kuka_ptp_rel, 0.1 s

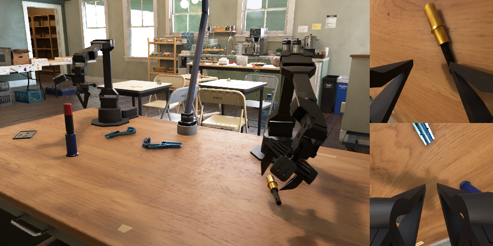R joints 28 -2 103 0 78 60, 366 -308 168, 1 0 -100, 53 85 1, 19. L joints -25 26 91 22 87 -33, 435 559 63, -18 -49 -85, 0 87 -50, 60. Camera 1244 776 450, -81 -52 -26, -54 84 0

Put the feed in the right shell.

R: GRIP(18.4)
L: PTP_REL {A1 -1.73, A2 1.95, A3 -2.07, A4 0.34, A5 0.60, A6 -3.07}
L: GRIP(60.1)
